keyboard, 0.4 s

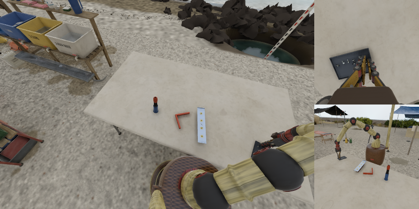R 800 922 216, 0 100 0, 74 0 67, 6. Base. Camera 957, 0 85 53, 100 0 0

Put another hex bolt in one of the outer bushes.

> a8 r1 w14 e15
